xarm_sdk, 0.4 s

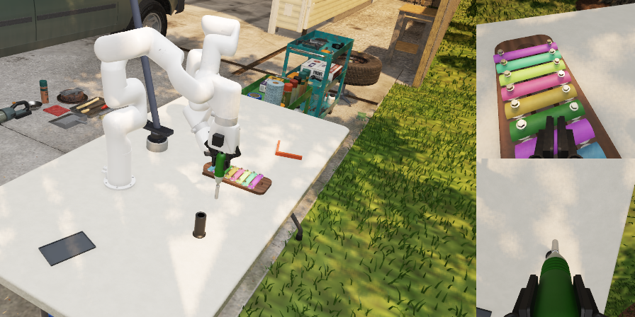R 497 -321 263, 0 0 -100, 100 4 0, 35. L 331 1 58, 78 -26 -57, -31 -95 1, 3. Camera 1058 -1475 1010, -35 80 -49, 88 46 12
right.set_servo_cartesian([497.2, -320.8, 262.6, 179.9, 0.0, 92.2])
right.set_gripper_position(338)
left.set_servo_cartesian([330.9, 1.2, 58.4, 179.2, -55.0, -17.2])
left.set_gripper_position(33)

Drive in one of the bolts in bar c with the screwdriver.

right.set_servo_cartesian([504.2, -226.7, 256.0, 179.9, 0.0, 92.3])
right.set_gripper_position(245)
left.set_servo_cartesian([330.9, 1.3, 58.4, 179.2, -55.0, -17.2])
left.set_gripper_position(64)
